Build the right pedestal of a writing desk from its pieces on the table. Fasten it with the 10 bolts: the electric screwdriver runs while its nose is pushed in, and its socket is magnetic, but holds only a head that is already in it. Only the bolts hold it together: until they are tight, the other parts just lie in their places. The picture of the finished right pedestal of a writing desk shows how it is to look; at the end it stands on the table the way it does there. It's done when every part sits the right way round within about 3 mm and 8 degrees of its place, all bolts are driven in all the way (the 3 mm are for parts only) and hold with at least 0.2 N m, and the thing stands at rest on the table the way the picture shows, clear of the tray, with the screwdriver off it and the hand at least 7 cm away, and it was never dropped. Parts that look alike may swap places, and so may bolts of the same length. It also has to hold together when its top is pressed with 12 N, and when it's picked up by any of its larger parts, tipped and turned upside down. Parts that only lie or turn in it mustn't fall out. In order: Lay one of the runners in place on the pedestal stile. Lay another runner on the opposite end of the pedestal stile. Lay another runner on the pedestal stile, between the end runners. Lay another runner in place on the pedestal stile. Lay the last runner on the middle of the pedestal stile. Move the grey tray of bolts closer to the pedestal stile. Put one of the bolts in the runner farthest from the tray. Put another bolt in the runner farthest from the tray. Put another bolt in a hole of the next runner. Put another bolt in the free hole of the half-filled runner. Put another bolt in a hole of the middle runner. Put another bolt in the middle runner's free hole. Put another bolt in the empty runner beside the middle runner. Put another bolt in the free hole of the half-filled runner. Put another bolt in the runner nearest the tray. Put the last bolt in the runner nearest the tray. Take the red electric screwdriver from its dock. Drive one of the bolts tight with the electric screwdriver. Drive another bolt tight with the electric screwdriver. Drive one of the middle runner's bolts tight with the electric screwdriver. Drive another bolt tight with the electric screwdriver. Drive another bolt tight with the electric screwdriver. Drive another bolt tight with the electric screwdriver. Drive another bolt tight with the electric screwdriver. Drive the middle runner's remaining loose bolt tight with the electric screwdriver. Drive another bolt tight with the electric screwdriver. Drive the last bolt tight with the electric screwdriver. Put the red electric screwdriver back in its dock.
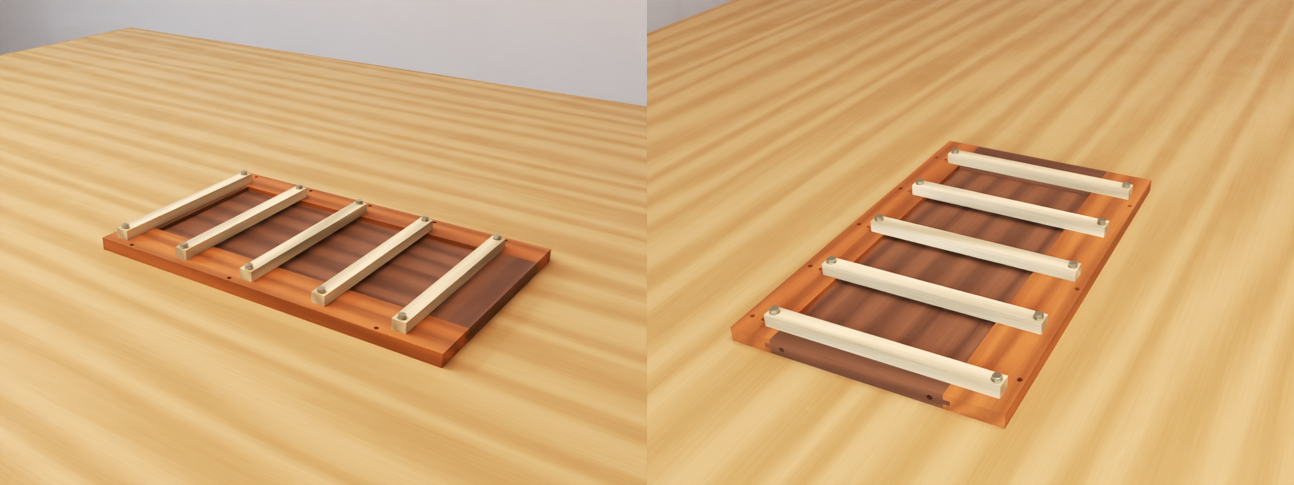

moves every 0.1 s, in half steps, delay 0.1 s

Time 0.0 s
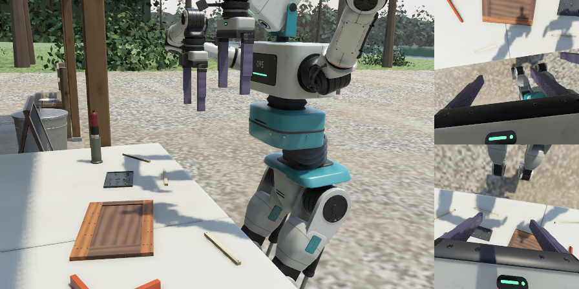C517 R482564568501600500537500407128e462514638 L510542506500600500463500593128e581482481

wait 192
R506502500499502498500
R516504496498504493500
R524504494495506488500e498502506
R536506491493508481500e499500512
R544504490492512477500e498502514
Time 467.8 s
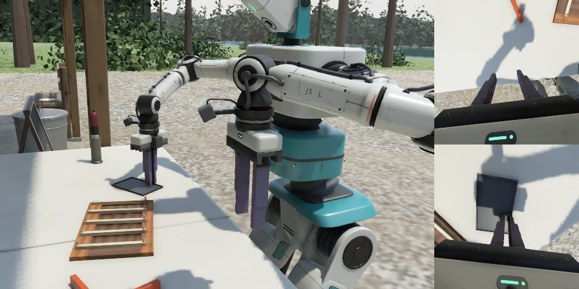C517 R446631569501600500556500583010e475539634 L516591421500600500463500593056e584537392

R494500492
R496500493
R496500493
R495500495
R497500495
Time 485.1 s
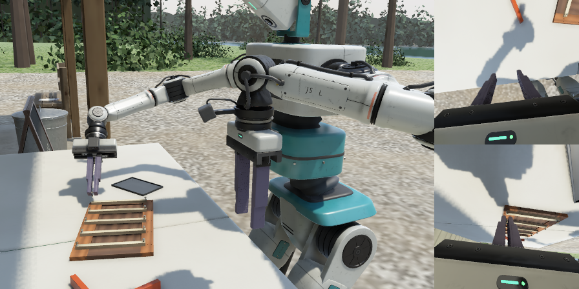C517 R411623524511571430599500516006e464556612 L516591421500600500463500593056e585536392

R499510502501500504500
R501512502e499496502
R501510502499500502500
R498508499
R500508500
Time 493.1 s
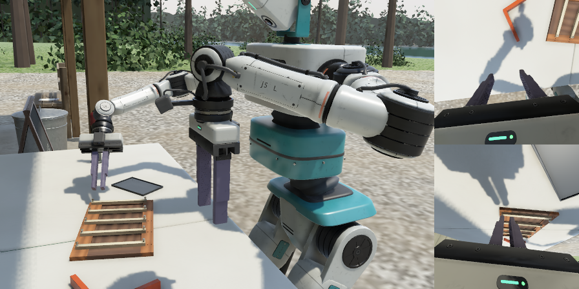C517 R414620530508576435600496507014e466551620 L497586419501600501463500593070e564538392

R553464555528536475500 L412478488e424480520
R553464556529538477500e523454538 L412480489
R555466557531540480500 L410480487
R556464558530542482500 L410480487
R556464558528542481500 L410480489
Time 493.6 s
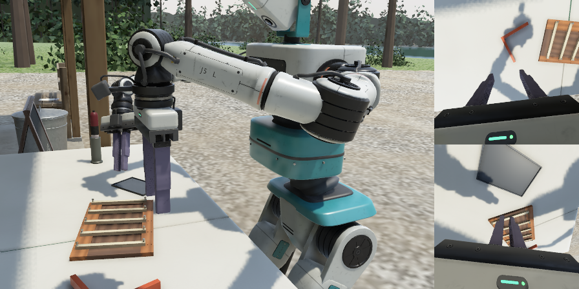C517 R429610546505589455592479468014e474539633 L472581416501600501463500593070e542534399

R555464557528544483500 L414482488
R555464557529544487500 L424484489
R555464557530544490500 L436486490
R552462558529546492500 L455492491
R551462556527544493500 L473496494
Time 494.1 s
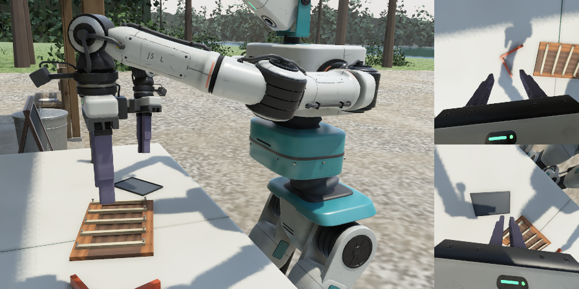C517 R444600561502598478567482428014e481534640 L451576413501600501463500593070e522529413

R546466550524540496500
R537472539519532497500
R525480528515522498500
R516488517509512498500
hold
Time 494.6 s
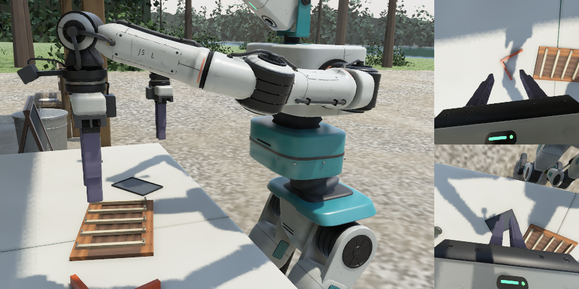C517 R455592574501600498539498408014e485532643 L447575412500600500463500593070e520527416

hold
hold
hold
hold
B499500499
R503500505500502500500 L495500505500502500500 B497500493
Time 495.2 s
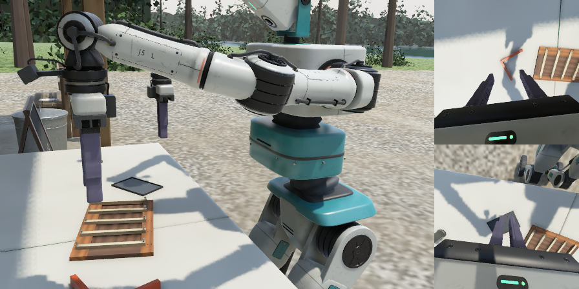C517 R456591574501600499537499407014e485532643 L447575412500600500463500593070e520527416

R507500512500504500500 L486500513500504500500 B493500484
R510500524500506500500 L478498527498506499500 B489500475
R513500529500508500500 L474498534498506499500 B485500466
R515500529500508500500 L471498536499508502500 B481501457
R517500530500508500500 L473498536499508502500 B478501450
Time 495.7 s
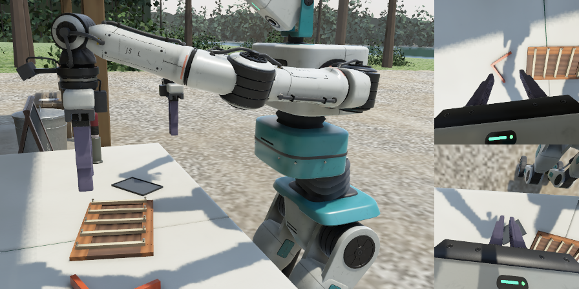C517 R466591588501600499526499403014e503532653 L439576428501600500474500596070e512527427

R518498526500506500500 L478498535499506502500 B475501443
R516500523500506500500 L480498534500506500500 B472502437
R515500521500506500500 L483500531500506500500 B470502431
R516500517500506500500 L488500528499506502500 B468502427
R515500515 L490500526499506502500 B467502424
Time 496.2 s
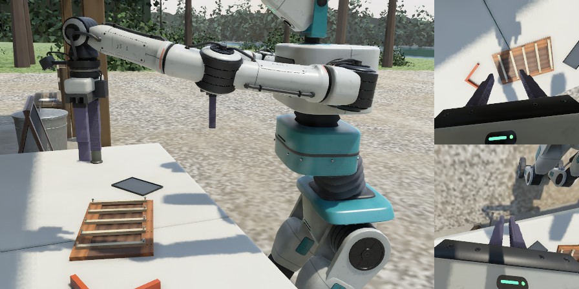C517 R501591619501600499497499400014e556533670 L429575474501600500503500600070e500525458

R512500510500504500500 L492498521 B466503422
R509498505 L496498513499502502500 B465503420
R507498504 L498500508 B465503420
L499500504 B466503422
R498500499 L498500499500500500500 B467502424
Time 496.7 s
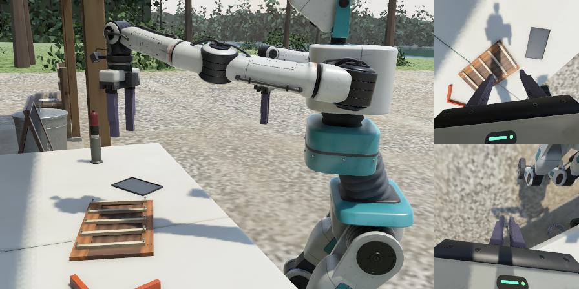C517 R553591640500600498464499407014e622534669 L437575527500600500536500593070e501524491

R493500496 L498500493 B468502427
R490500497501498498500 L497500489500498500500 B470502431
R487500494 L495500480500496500500 B472502436
R483500495500496500500 L494502476500496500500 B475501443
R478500496502494501500 L494502471500496500500e481502455 B478501450
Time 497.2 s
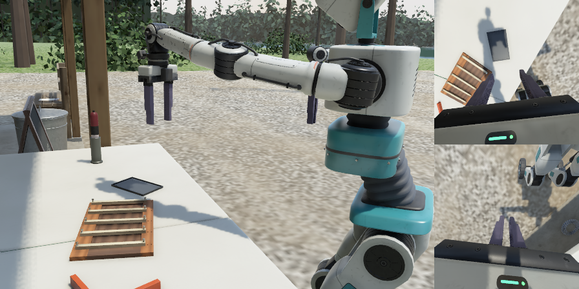C517 R599591643500600498441499419014e672534654 L457575564500600499559501581070e509524512

R474500495500494500500 L491500466502494501500 B482501457
R473500494500494500500 L488502461502492499500 B485501465
R470502496500494500500 L486504461501492498500 B489500474
R468500497500492500500 L487500459500494500500 B493500484
R468500497500492500500 L485500456500494500500 B497500493
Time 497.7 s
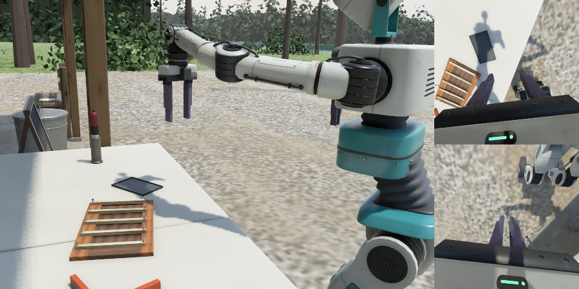C517 R618591638500600499434499425014e693532643 L469575573500600500566500575070e509526512

R466500497501492498500 L483502456501492498500 B503500498
R472500496500494500500 L489502466501492498500 B511500500
R484502499500496500500 L493502481 B521500500
R493500502 L496502491 B530500500
R496500501 L497500495498500499500 B538500500
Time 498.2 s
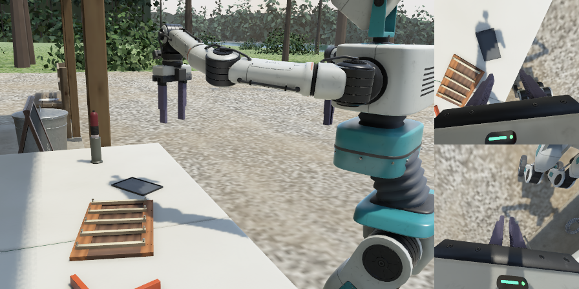C517 R609591640500600499437499422014e683531649 L464575568500600500562500578070e502527506

L498502499 B546500500
B553500500
B558500499
R499502502 L499500502 B562500499
L501500502 B565500500
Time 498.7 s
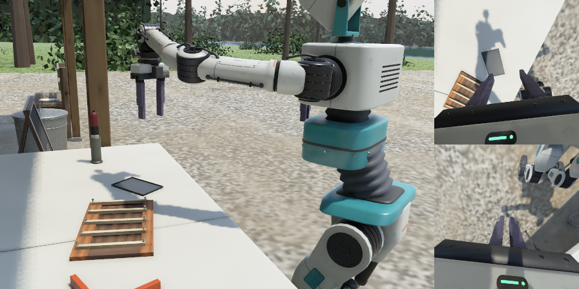C517 R588591657500600499438499422014e662531666 L443575584500600500563500578070e481527523

L500500500 B567500500
R498500499 B568500500
B567500499
B565500499
B561500500
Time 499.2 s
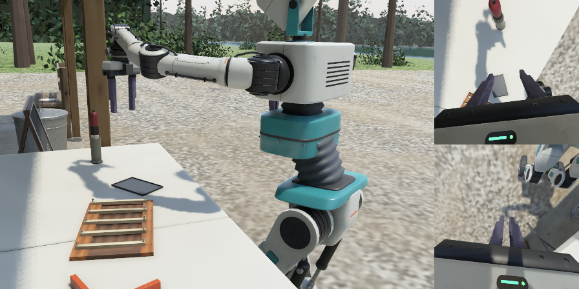C517 R559591680500600499437499422014e633531689 L414575607500600500563500578070e452527546

B557500500
B551500500
B545500500
B537500500
B529500500
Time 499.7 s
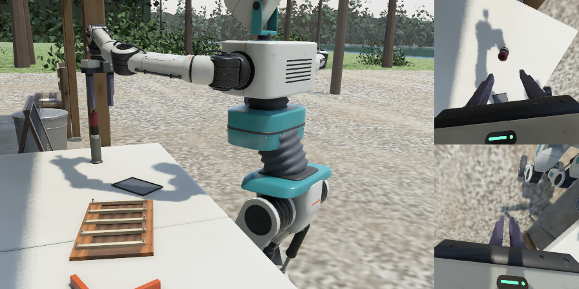C517 R535591699500600499437499422014e609531708 L390575627500600500563500578070e429527565

B520500500
B511500500
hold
hold
hold
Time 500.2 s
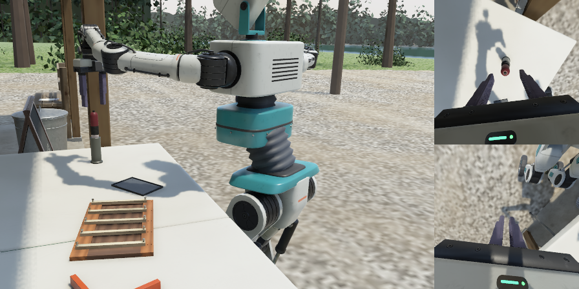C517 R527591705500600499437499422014e602531714 L382575633500600500563500578070e421527571

hold
hold
hold
hold
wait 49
L500504500
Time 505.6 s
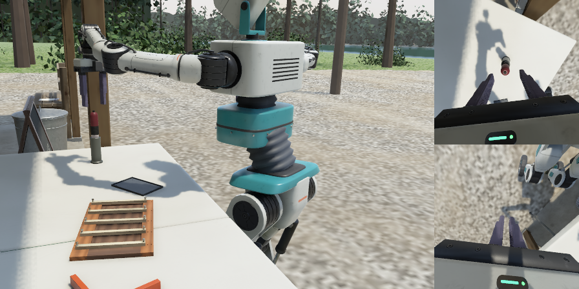C517 R528591705500600499437499422014e602531714 L382575632500600500563500578070e421527571

L499510498
L499522498500500500480
L499536498
L497550497
L497560497
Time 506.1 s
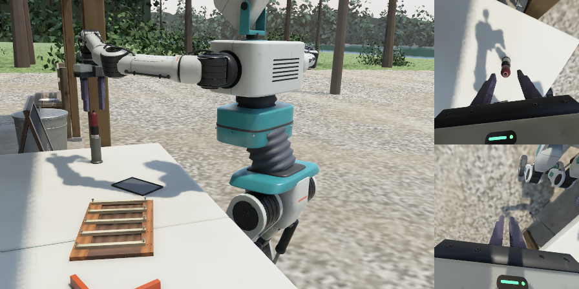C517 R528591705500600499437499422014e602531714 L382582632500600500563501578050e421530570

L499566498
L501568498
L500564500
L500556500
L502544501
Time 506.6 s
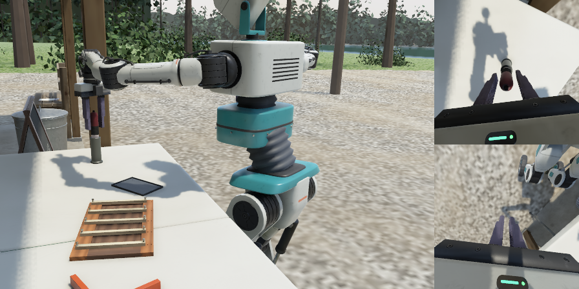C517 R528591705500600499437499422014e602531714 L382599632500600499563500578050e420539567

L500530500
L499516498
hold
L500502500
hold
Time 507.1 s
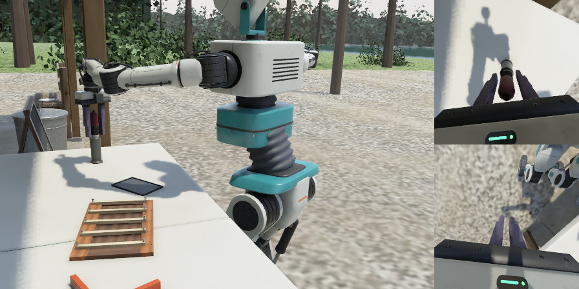C517 R528591705500600499437499422014e602531714 L382605631500600500563500578050e420543567

L502500501500500500460
L500498500500500500460
L500498500500500500460
L500500500500500500465
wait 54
R497500497500502500486 L500498500
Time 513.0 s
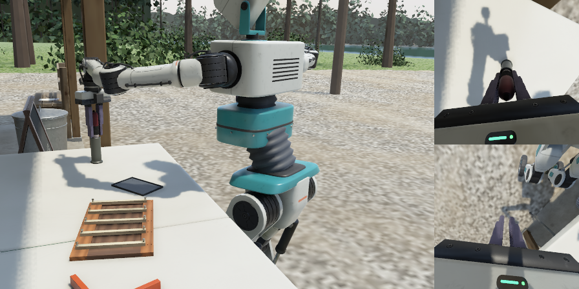C517 R528591705500600499437499422014e602531714 L382605631500600500563500578030e420543567

R488504490498504501500 L500490500
R475506478495508503500 L500476500e498482501
R462510466490514506500 L499456502
R447514454488518507500 L498442499
R435518442483524508500 L500432500
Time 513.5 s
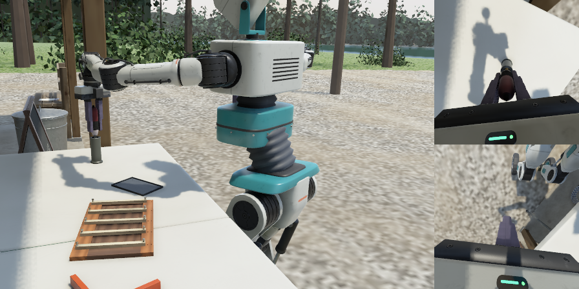C517 R521593699497600494431494428000e598531715 L382599631500600500563501578030e420540567

R429520436481526507500 L500428500
R427520436481526507500 L500426500
R425520435481526507500 L501432496
R425520435479526507500e442508508 L508444486
R425518435479526507500 L516460471500498500500
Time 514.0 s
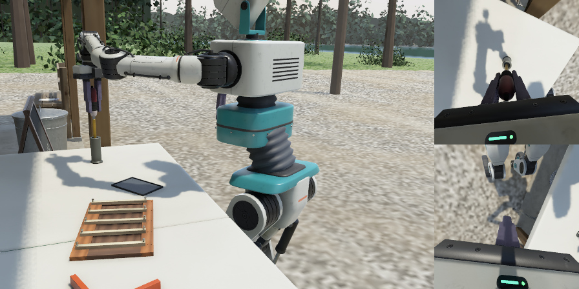C517 R501599681489597479416479449000e581534719 L382580631500600500563500578030e420531568

R424516437480526505500 L526482453e488500440
R424518437478524504500 L534502439501496498500e488504418
R425518435478524504500 L540520424501494498500e493506400
R425518435479526502500e440526491 L546528417499494498500
R425516435477524502500 L549526416499496498500e505516402
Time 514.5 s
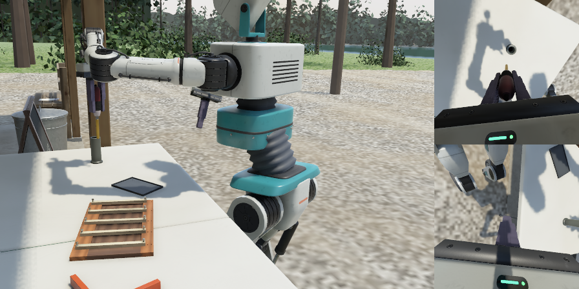C517 R480604663480591464408470476000e563540720 L391580615499600500560501580030e418531550

R426516438477524502500 L553520422501496498500
R428520438477524500500 L562520428499494498500
R426514438477522500500 L570514445499494498500
R427516434475522499500e444530476 L579512464499494498500
R427518434475522499500 L583514486
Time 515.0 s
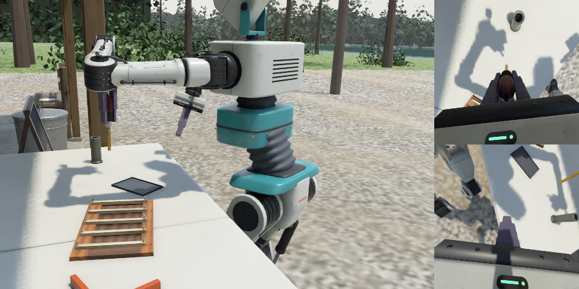C517 R459608645471582450405469504000e546547715 L407584596499600500556501583030e421535525

R427518436476522497500 L584518511501496498500
R424516437474520497500 L581520529501494496500
R424516439474520497500 L571518537
R424516439474520497500 L557514535501496498500e489500538
R424516437474520495500e451536447 L540510526
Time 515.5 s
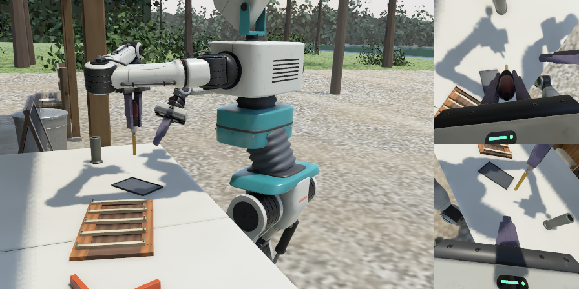C517 R438613627464569438407478529000e531558705 L428589601500600500553500585030e421537527

R426514439474518495500 L524504517e496502520
R426512439473518494500 L510502507
R430518441475516493500
R438514449477514493500
R449512459481512495500
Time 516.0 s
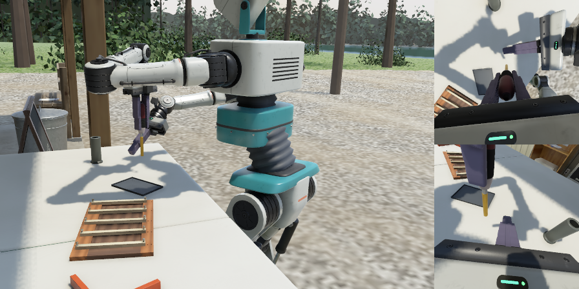C517 R418617610458555428412494547000e518568687 L433591604500600500552500586030e420537531

R464510473488508499500
R477504485494504500500
hold
R498500499500502500500
hold
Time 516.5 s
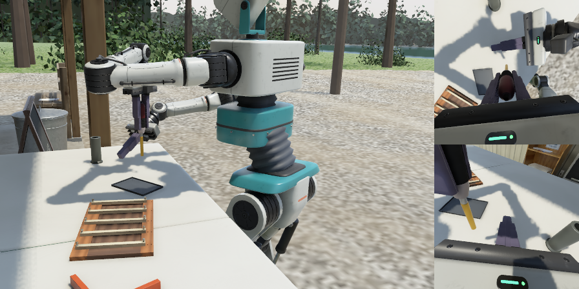C517 R411618605455550425414501552000e513572676 L433591604500600500552500586030e420537531

hold
hold
B500500502
R500500494500498500500 L500498494500498500500 B500500510
R498500479500496500500 L499498483500494500500 B500500522
R496500462500492500500 L497498468500492500500 B500500535
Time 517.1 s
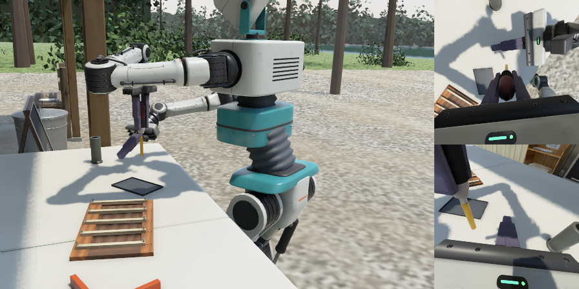C517 R411618603456550425414501551000e511572676 L433591602500600500550500587030e420537529

R498500456500490500500 L498498462500492500500 B500500545
R500500454500490500500 L500498463500490500500 B500500554
R501500459500492500500 L502498465500490500500 B500500562
R504500464500492500500 L502498470498492499500 B500500569
R506500471502494501500 L503500474498494499500 B500500573
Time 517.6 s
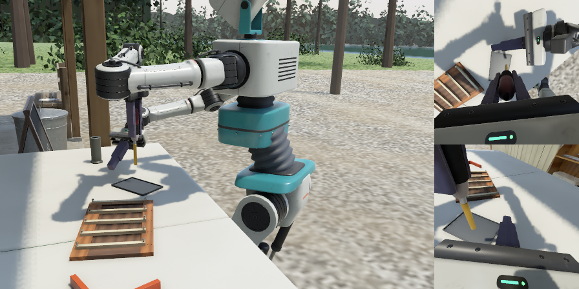C517 R412618568478549416403501526000e493571658 L433591573500600500525500597030e438537498

R504500478502496501500 L504500480500496500500 B500500575
R504500487 L505498489500498500500 B500500575
B500500573
R499500504 L499498504 B500500569
R495500511500502500500 L495498509 B500500562
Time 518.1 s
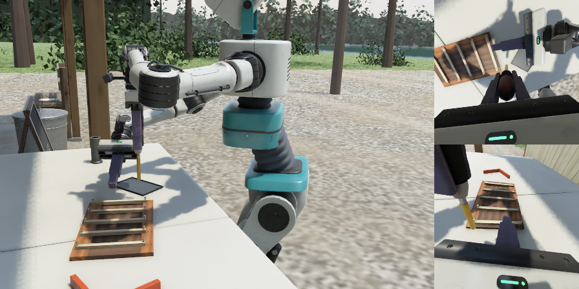C517 R425618526506550413400501494000e475570635 L443591538500600500493500600030e471536469

R489498518500504500500 L492498514500504500500 B500500554
R485500525500506500500 L488498520500506500500 B500500545
R482500528498508499500e489504538 L485500523500508500500 B500500535
R479500531498508499500 L482500526500508500500 B500500524
R475498537500508500500 L479498531500510500500 B500500511
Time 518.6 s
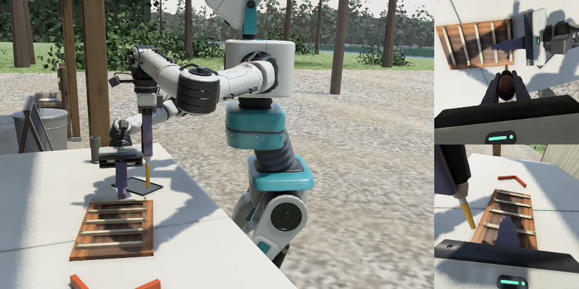C517 R436618509519550415402501479000e465571627 L452591524500600500478500598030e491537461

R475498539500510500500 L478496533499510502500e464494523
R478500535500510500500 L481498530499508502500
R486502521 L488498520500506500500
R493502509500502500500 L494498507
hold
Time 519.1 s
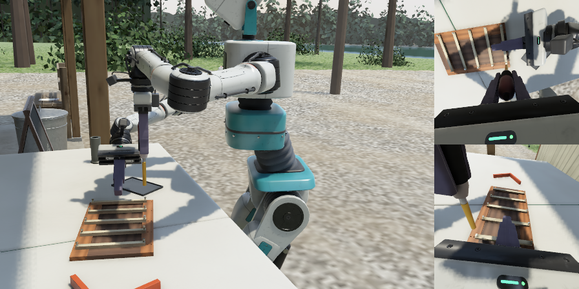C517 R431618516514550414401501485000e462572636 L448591529500600500484500599030e485537465

hold
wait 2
R499498502 L499500502
R500500500 L500498500
hold
hold
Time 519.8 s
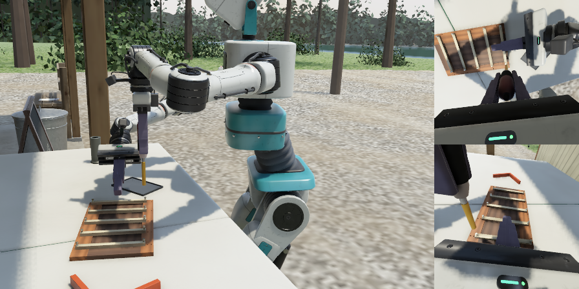C517 R431618517514550414401501485000e462572637 L448591530500600500484500599030e485537465

L500502500
L500508500
L502516501
L502520501
L501518498
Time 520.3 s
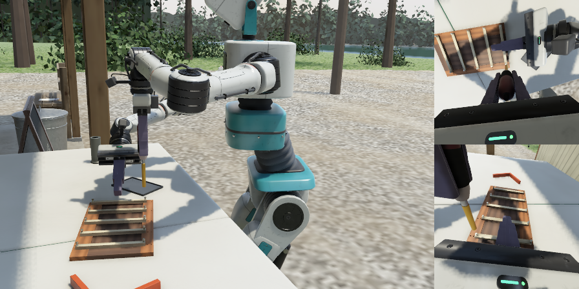C517 R431618516514550414401501485000e462572636 L448593530500600500484500599030e485538465

L500514500
L500508500
hold
hold
hold
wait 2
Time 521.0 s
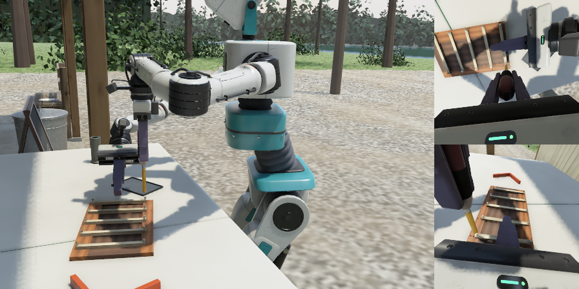C517 R431618516514550414401501485000e462572636 L448596529500600500484500599030e485540465

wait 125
R500506500 L502502501
R500512500 L502504499
R501522498 L501508498501500498500
R501528498 L501510498
R501532498 L501510498
R500530500 L500508500
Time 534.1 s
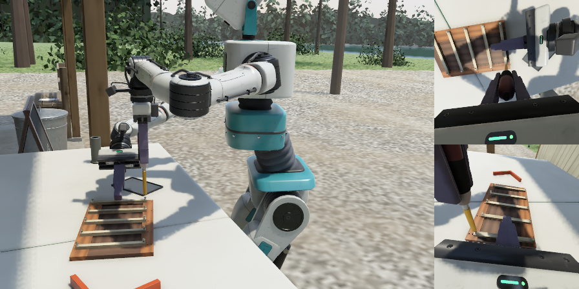C517 R431623516514550414401501485000e464574634 L448598529501600500484500599030e486540465

R502526501 L500506500
R500520500 L500504500
R500516500 L500502500
R500518500500500500500 L500502500
R499524502
